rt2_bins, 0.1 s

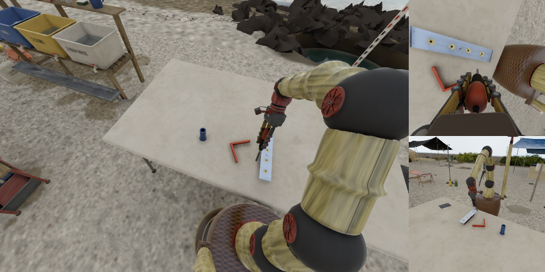R 466 -28 204, -39 4 -92, -91 -17 38, 31. Base. Camera 45 201 874, 52 8 -85, 16 -99 0

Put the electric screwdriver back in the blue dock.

0 133 144 132 127 123 128 226 128 128 128
